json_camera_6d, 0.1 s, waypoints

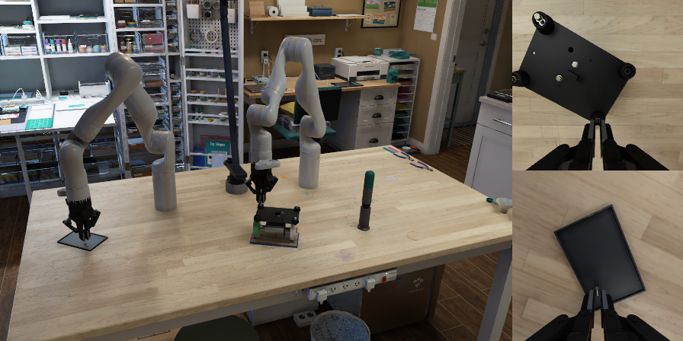R -603 222 1601, -2 92 40, 71 -27 65, 8. L 18 96 1677, -1 92 38, -94 13 -33, 6. Camera 891, 1 -92 -39
{"right": {"position": [-0.603, 0.222, 1.601], "rotation": [-0.699, -0.296, 0.651, 0.715, -0.268, 0.646], "gripper": 0.008}, "left": {"position": [0.018, 0.096, 1.677], "rotation": [0.354, 0.362, -0.862, -0.935, 0.130, -0.330], "gripper": 0.006}}

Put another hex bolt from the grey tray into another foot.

{"right": {"position": [-0.599, 0.228, 1.599], "rotation": [-0.706, -0.293, 0.645, 0.708, -0.270, 0.652], "gripper": 0.009}, "left": {"position": [0.018, 0.098, 1.678], "rotation": [0.354, 0.362, -0.862, -0.935, 0.130, -0.330], "gripper": 0.000}}
